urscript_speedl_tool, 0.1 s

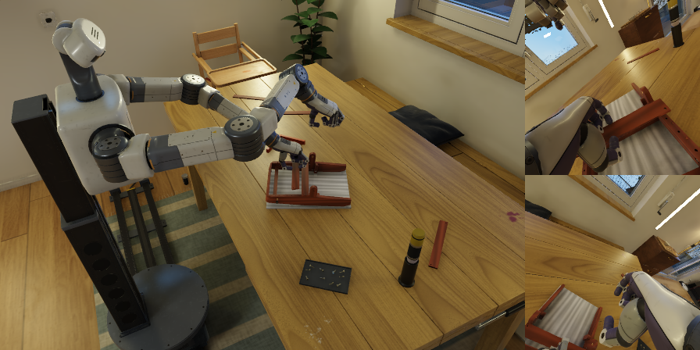R 165 745 1155, 0 100 0, 99 0 -11, 24, tips 17 19 106, 17 74 107, 7 43 75, -10 40 66, -21 39 59. L 62 941 1179, 19 97 -14, -98 20 5, 12, tips 16 -28 107, 18 -65 107, 6 -45 63, -10 -43 56, -22 -42 50. Base. Camera 1037, -4 63 78, 100 7 0

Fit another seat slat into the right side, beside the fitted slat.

speedl(in_tool([0.000, 0.000, 0.000, 0.00, 0.00, 0.00]), a=5) # right
rq_move(190) # right
set_thumb([0.000, 0.000, 0.000]) # right
set_index([0.000, 0.000, 0.000]) # right
set_middle([0.000, 0.000, 0.000]) # right
set_ring([0.000, 0.000, 0.000]) # right
set_little([0.000, 0.000, 0.000]) # right
speedl(in_tool([0.003, -0.001, 0.012, 0.00, 0.00, 0.00]), a=5) # left
rq_move(255) # left
set_thumb([0.000, 0.000, 0.000]) # left
set_index([0.000, 0.000, 0.000]) # left
set_middle([0.000, 0.000, 0.000]) # left
set_ring([0.000, 0.000, 0.000]) # left
set_little([0.000, 0.000, 0.000]) # left
set_base([0.000, 0.000, 0.00])
